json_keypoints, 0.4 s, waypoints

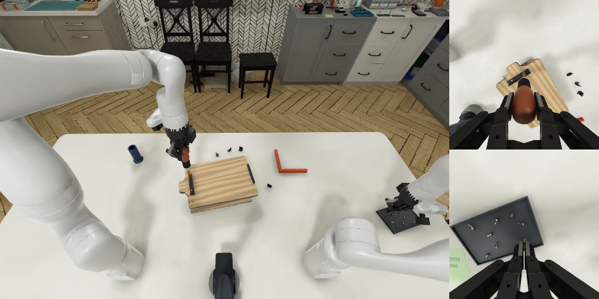R 237 -670 806, 0 0 -100, 8 100 0, 2. L 364 141 1023, -1 0 -100, 93 -36 -1, 34. Camera -84 -1 1581, 63 -1 -77, -1 -100 0
{"right": {"points": [236.9, -669.9, 925.6, 236.0, -680.7, 805.6, 237.7, -659.2, 805.6]}, "left": {"points": [364.6, 140.3, 1143.1, 388.8, 131.0, 1022.9, 338.5, 150.6, 1023.4]}}

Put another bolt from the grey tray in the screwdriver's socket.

{"right": {"points": [237.1, -670.0, 925.6, 236.1, -679.9, 805.6, 237.7, -660.0, 805.6]}, "left": {"points": [363.4, 141.8, 1146.0, 372.7, 137.9, 1026.0, 353.8, 145.4, 1026.1]}}
